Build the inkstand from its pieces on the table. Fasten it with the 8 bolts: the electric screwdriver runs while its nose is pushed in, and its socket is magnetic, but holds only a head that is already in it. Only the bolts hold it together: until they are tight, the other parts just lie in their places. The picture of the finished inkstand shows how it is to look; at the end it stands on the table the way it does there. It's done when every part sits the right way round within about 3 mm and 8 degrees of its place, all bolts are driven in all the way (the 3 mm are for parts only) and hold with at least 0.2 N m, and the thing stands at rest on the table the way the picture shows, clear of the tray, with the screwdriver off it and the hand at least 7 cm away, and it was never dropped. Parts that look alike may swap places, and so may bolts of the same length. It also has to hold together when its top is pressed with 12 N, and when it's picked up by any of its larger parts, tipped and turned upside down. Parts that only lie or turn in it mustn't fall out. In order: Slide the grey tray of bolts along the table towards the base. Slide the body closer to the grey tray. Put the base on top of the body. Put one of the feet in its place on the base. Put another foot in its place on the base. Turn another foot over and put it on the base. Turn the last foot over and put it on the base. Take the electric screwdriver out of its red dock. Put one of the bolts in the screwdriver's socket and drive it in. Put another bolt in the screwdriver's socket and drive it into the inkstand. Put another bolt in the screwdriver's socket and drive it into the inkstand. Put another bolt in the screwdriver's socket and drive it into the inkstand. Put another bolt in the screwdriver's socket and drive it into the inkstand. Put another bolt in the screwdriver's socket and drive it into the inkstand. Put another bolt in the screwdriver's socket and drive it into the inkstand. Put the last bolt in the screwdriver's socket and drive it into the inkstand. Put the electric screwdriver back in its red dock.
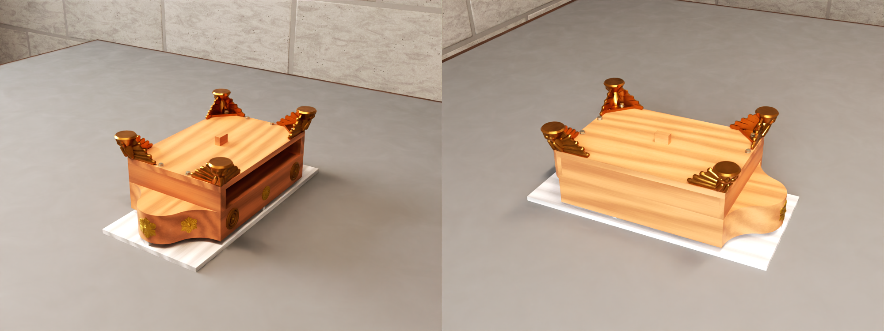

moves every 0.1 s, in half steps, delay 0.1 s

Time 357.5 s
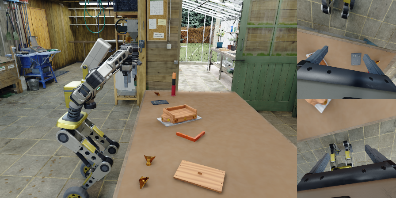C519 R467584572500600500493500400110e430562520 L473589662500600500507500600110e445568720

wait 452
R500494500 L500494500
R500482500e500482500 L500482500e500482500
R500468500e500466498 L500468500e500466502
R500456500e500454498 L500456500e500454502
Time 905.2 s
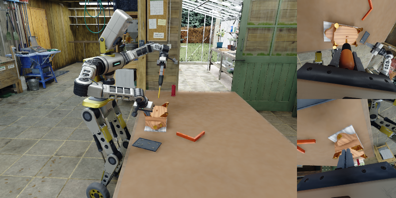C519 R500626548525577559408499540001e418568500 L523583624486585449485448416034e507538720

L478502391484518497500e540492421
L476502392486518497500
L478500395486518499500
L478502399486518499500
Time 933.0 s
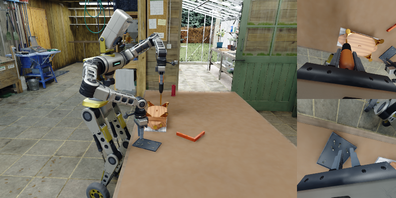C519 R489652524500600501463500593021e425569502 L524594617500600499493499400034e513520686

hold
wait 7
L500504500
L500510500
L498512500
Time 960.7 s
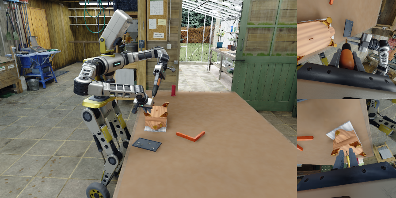C519 R500621550525577559408500539015e418566500 L513588579473575439464434434034e522545684

R497528458477452492500 L498478558526486496500
R500546452471440488500 L497480572536480493500
R500554448467434486500 L498484584541476491500
R500556448465430487500 L497488589545476491500
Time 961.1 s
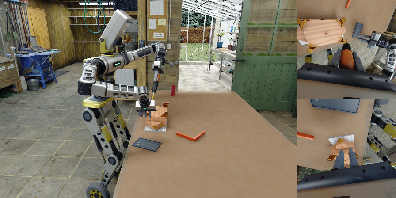C519 R500629539508587548401512496015e425568501 L513584595485589457472455415034e518531690

R504556446465430489500 L499492588547476490500
R506554445465430489500 L502498580545476491500
R506554445465430487500e533502512 L503504570539478491500
R506552445467432486500 L504512556534482493500
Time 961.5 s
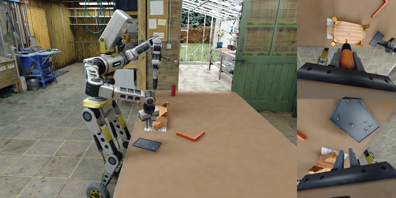C519 R500639529498596529415513449015e431570503 L513583610496599484485483403034e514523691

R508548449469436488500 L503518542526486494500
R507542457473446490500 L502528524514492497500
R507532465477456492506 L501530510506498500500
R506520475483468493500 L500526504
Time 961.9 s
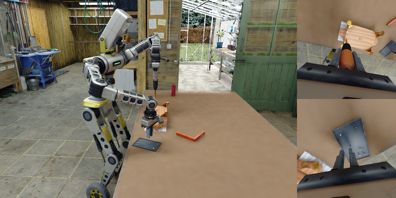C519 R502649518498600507446504416015e436571505 L513588618500600499493499400034e513520690

R503512484490480497500 L500518500
R501506492
R500502498498498498500 L500500500
L500498500
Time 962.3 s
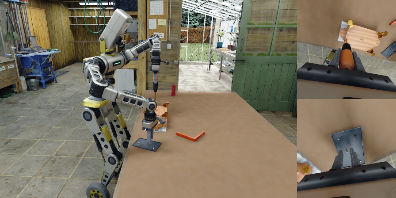C519 R503652515500600500458500409021e436571506 L513592618500600499493499400034e514522689

hold
hold
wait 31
L502502502
L502504502
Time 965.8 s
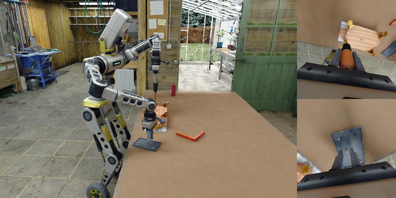C519 R502652515500600499458499409021e436571505 L513592618500600499493499400034e514522689

L500504502
L500502500
L500502500
L500502500
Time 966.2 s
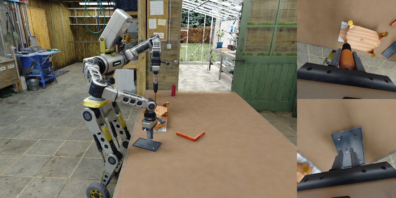C519 R502652515500600499458499409021e436571505 L514593618500600499493499400034e514522689

hold
hold
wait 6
L500502500
L500508500
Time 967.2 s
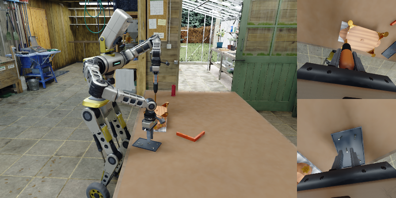C519 R502652515500600499458499409021e436571505 L514594618499600499493499400034e514522689

L500512500
L500512500
L500512500
L500516500
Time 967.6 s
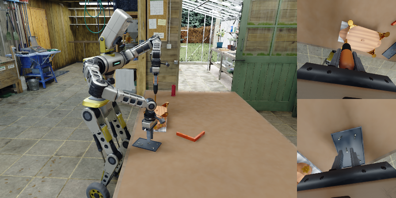C519 R502652515500600499458500409021e436571505 L514596618499600499493499400034e515523689

L500516500
L500514500
L500516500
hold
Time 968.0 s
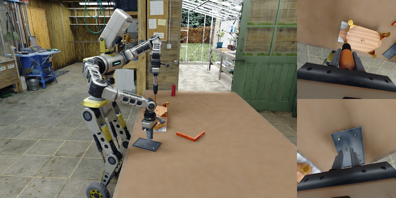C519 R502652515500600499458500409021e436571505 L513596618500600500493500400034e515524688

hold
L502518502
hold
hold
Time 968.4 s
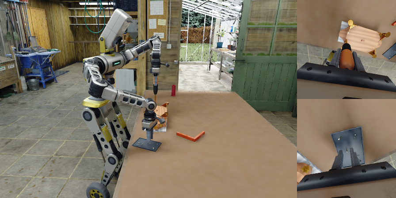C519 R502652515500600499458500409021e436571505 L514597618499600500493500400034e515524688

hold
L500516500500500498500
hold
Le519546509
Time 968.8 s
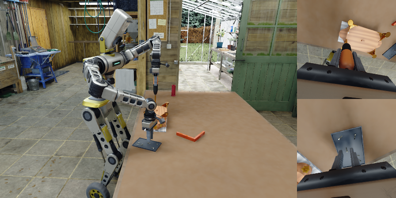C519 R502652515500600499458500409021e436571505 L513597618500600500493500400034e515524688

L502516502
hold
L502518502
hold
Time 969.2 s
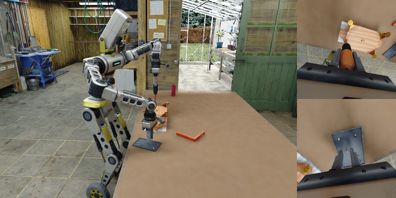C519 R502652515500600499458500409021e436571505 L513597618500600500493500400034e517529689

R502502500
hold
hold
hold
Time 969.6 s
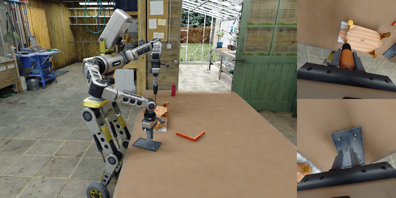C519 R502652515500600499458500409021e436571505 L513597618500600500493500400034e517529689

hold
hold
L502518502
hold
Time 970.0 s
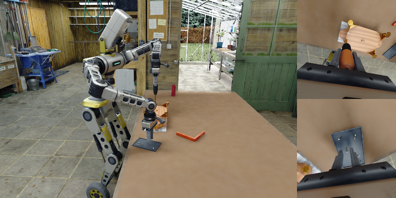C519 R502652515500600499458500409021e436571505 L513597618500600500493500400034e517529689

hold
hold
hold
L502518500
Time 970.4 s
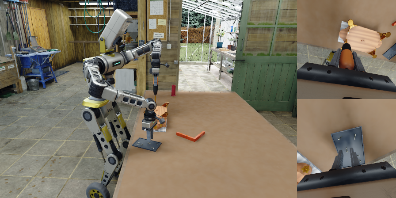C519 R502652515500600499458500409021e436571505 L513597618500600500493500400034e517529689

hold
hold
L502518502
hold
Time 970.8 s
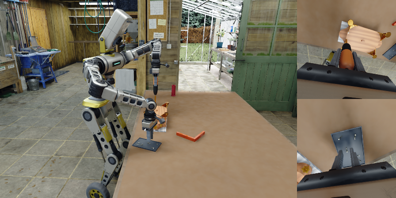C519 R502652515500600499458500409021e436571505 L513597618500600500493500400034e517529689

R502506500
R504522500
R504534500502502502491
R502534500 L502518502
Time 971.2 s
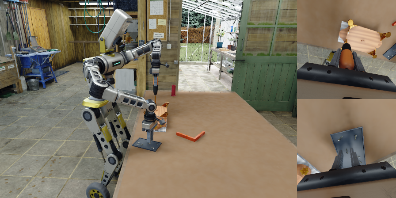C519 R503655515500600500458500409021e436572506 L513598618500600500493500400034e517529689

R502524500
hold
hold
R502504500500500500487
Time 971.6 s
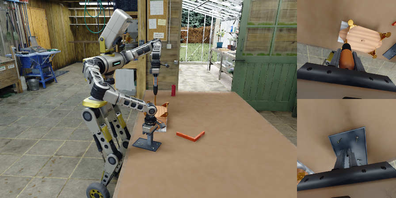C519 R503658515500600500457500410012e438575507 L513598618500600500493500400034e517529689

L502518500
hold
hold
L502518502
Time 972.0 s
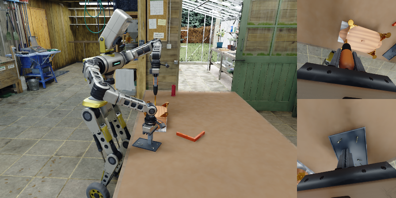C519 R503658515500600500457500410001e438575507 L513598618500600500494500400034e517529689

hold
hold
L502518502500500500500
hold
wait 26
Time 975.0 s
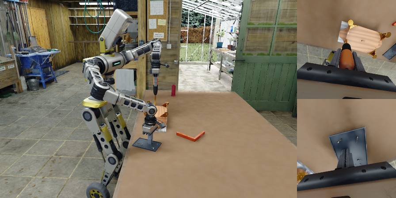C519 R503658515500600500457500410001e438575507 L513598618500600500493500400034e517529689

hold
hold
hold
R500502500
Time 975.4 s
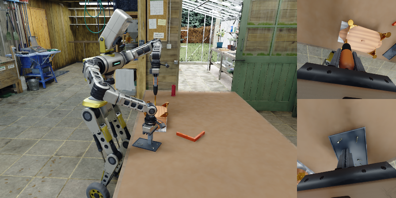C519 R503658515500600500457500410001e438575507 L513598618500600500493500400034e517529689

R502488500 L502512500
R502470500 L502502500
R501456508506512502500 L502492502
R496450520514528505500 L502480502
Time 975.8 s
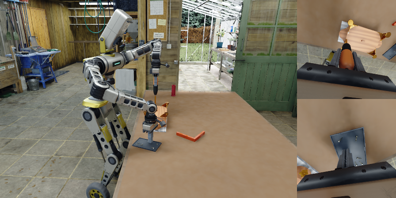C519 R503654516499600501456500410001e437573506 L514597618500600500493500400034e517529689

R492450533523546508500 L502466500
R489452543529560512500e489484493 L500446498
R489452547533566514500 L496446476486508503500
R489452547533568514500 L496452450470516506500
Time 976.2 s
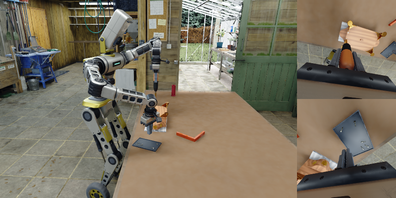C519 R501643523497598519426510434001e435570505 L514589618500600499492499400033e516527690

R491452547533568512500 L497468428457522509500
R493454545533568512500 L498484414449528512500e515536507
R495452546533568512500 L499496406447528512500
R495452546533566514500 L501502404447528510500
